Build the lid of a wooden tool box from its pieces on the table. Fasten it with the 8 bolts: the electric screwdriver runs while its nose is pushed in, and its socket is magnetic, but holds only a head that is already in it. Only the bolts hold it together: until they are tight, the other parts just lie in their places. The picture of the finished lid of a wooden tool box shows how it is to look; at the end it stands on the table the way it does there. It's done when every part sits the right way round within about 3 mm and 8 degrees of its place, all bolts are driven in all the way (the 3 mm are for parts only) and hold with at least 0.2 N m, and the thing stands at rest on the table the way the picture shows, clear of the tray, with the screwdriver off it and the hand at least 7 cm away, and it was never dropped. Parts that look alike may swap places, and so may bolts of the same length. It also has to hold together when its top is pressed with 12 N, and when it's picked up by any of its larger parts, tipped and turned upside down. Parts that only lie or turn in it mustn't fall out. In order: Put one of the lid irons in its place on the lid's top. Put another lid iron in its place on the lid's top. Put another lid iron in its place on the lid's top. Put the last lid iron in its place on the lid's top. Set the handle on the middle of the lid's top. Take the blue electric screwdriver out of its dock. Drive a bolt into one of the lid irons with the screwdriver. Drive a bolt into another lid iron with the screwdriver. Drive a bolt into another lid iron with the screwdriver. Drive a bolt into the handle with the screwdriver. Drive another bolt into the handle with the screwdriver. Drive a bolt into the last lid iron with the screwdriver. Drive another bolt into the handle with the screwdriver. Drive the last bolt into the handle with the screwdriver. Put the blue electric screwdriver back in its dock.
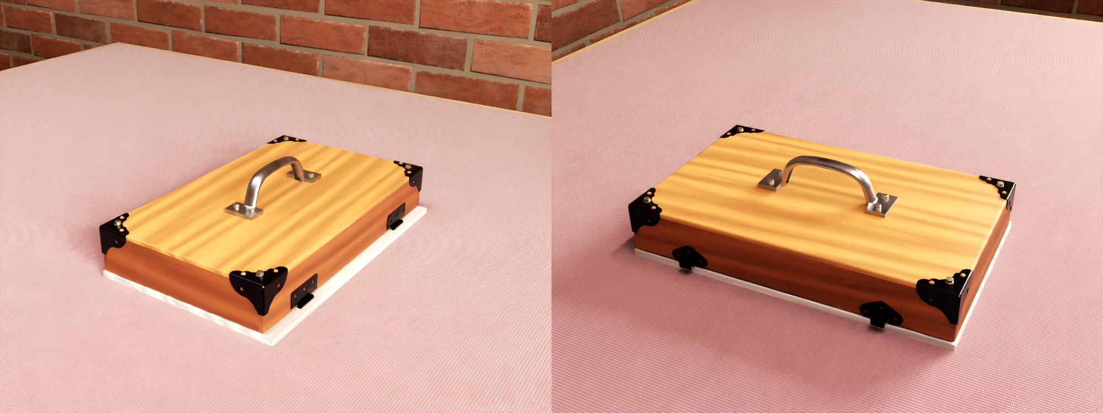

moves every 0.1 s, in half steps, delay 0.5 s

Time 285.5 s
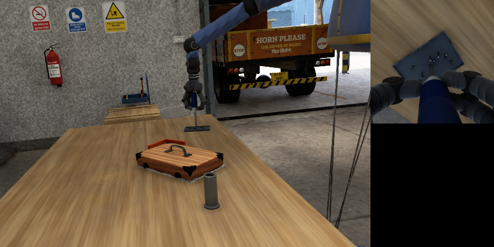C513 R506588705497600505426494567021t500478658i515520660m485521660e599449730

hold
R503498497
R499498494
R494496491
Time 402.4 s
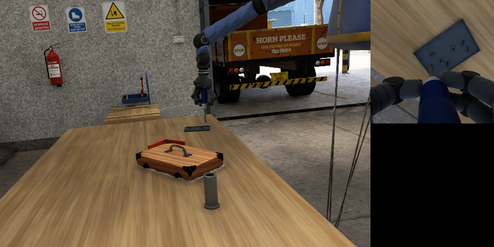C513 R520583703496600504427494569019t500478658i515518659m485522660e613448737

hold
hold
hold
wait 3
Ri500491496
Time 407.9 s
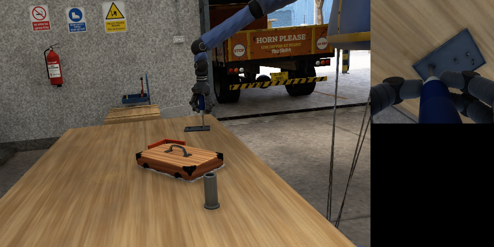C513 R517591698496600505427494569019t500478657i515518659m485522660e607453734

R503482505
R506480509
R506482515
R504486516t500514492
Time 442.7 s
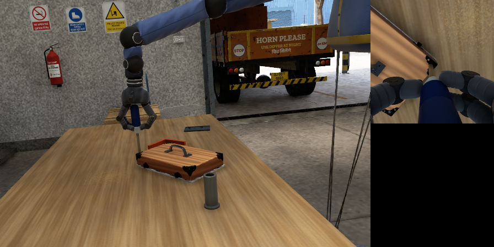C513 R445577568494600503401493513019t500478657i515518659m485522659e535456622

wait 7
R502504500
hold
R503506497
R503506497
R504506499
hold
hold
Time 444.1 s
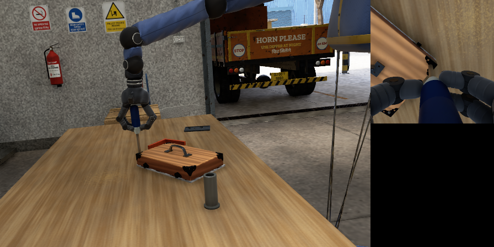C513 R444578568494600503401493513019t500478657i515518659m485522659e535456622

hold
R504506499
hold
hold
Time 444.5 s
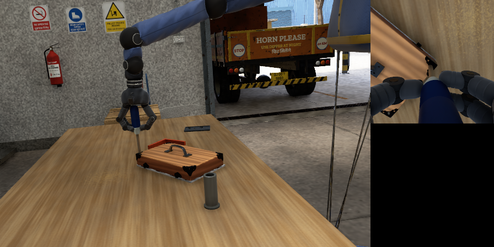C513 R444578568494600503401493513019t500478657i515518659m485522659e535457621

hold
hold
hold
hold
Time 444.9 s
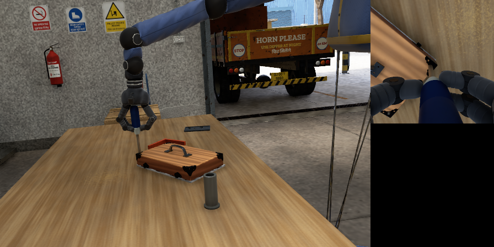C513 R444578568494600503401493513019t500478657i515518659m485522659e535457622

hold
hold
hold
hold
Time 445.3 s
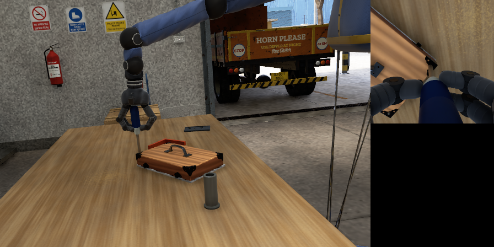C513 R444578568494600503401493513019t500478657i515518659m485522659e535457622

hold
R504506499
hold
hold
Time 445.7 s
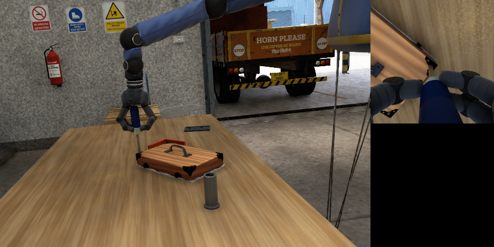C513 R444578568494600503401493512019t500478657i515518659m485522659e535457621

hold
hold
hold
hold
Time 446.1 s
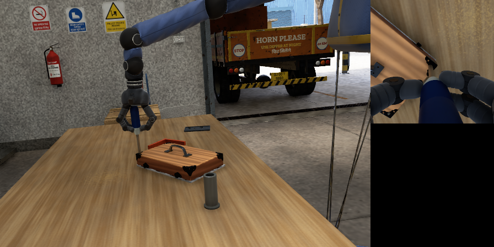C513 R444579568494600503401493513019t500478657i515518659m485522659e535457621

hold
R504506499
hold
hold
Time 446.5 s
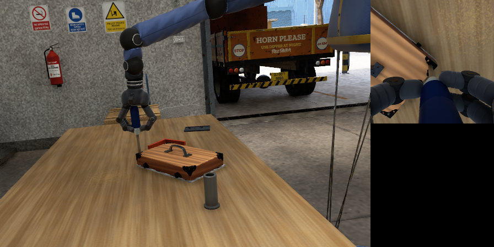C513 R444579568494600503401493512019t500478657i515518659m485522659e535457621

hold
hold
hold
hold
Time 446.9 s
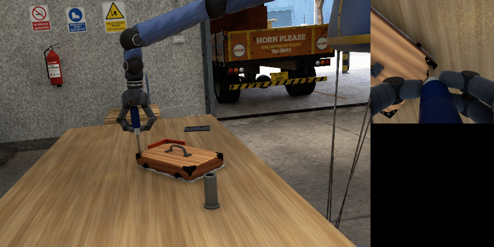C513 R444579568494600503401493513019t500478657i515518659m485522659e535457621

hold
hold
hold
R504506499
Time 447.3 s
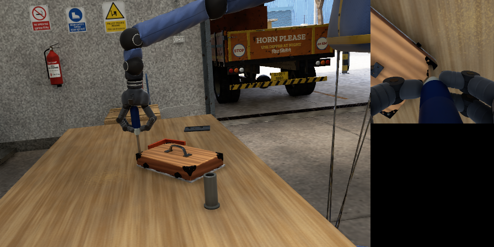C513 R444579568494600503401493513019t500478657i515518659m485522659e535457621

hold
hold
hold
hold
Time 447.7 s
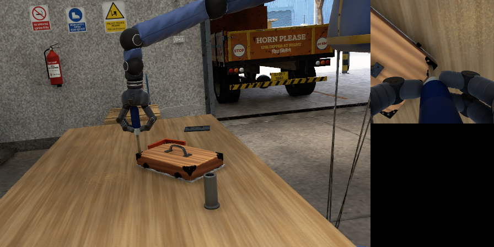C513 R444579568494600503401493513019t500478657i515518659m485522659e535457621

hold
hold
hold
hold
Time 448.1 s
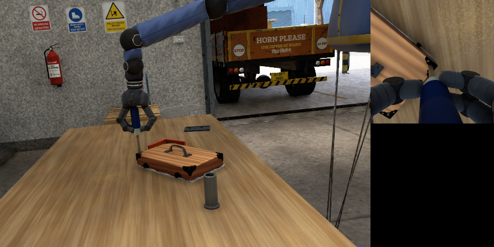C513 R444579568494600503401493513019t500478657i515518659m485522659e535457621

hold
hold
hold
hold
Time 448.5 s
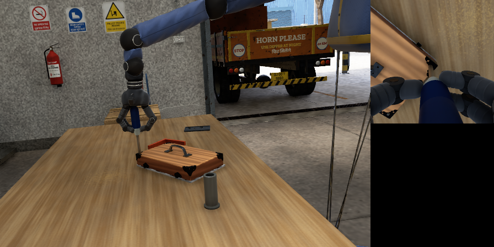C513 R444579568494600503401493512019t500479657i515518659m485522659e535457621

hold
hold
R504502499
R504500499
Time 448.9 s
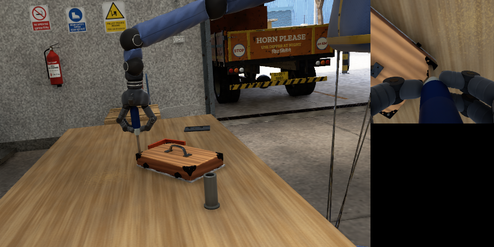C513 R444579568494600504401493513019t500479657i515518659m485522659e535457621

R504498499
R506494501498500500500
R510496508491500504500
R514498517480500511500i500491496
R516500525473500515500
R519502530469500515500
R519504528467500516500
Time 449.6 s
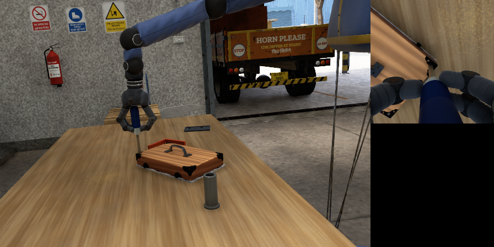C513 R444579568494600503401493513019t500478657i515518659m485522659e535457622

R518506527467500516500e553540623
R515504521475500514500
R511498514483498508500
R507486504491498504500
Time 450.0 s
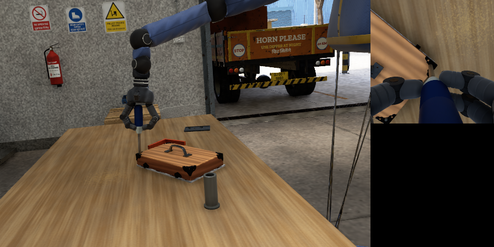C513 R447578571485598489402487514019t500478657i515518659m485522659e539459642

R504476501496500501500
R502472501
R502474501
R502482501
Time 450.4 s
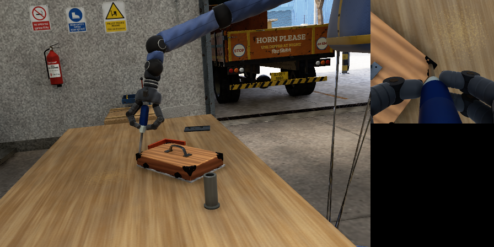C513 R449580576475592470404480517019t500478657i515518659m485522659e548465667

R504490499
hold
hold
hold
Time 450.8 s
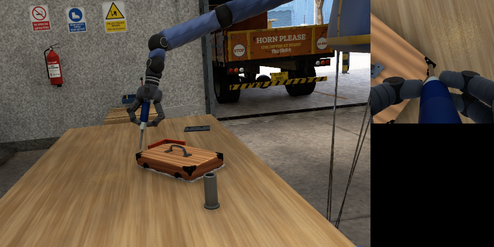C513 R450576577475591468404479517019t500478657i515518659m485522659e551465673

hold
hold
hold
hold
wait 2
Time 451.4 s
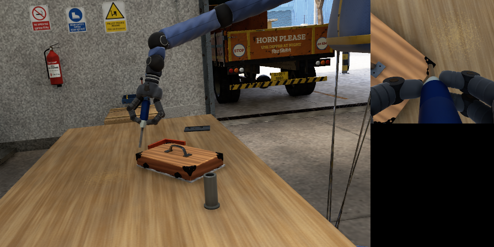C513 R450574577475591468404480517019t500478657i515518659m485522659e551464673

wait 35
R505492505
R509488514
R518484535501502498500e512490526
R530480557503506495500
R537476580503510495500e530482557
R544478594504510493500
R547480604506512490500
R547486606506514488500e536482559
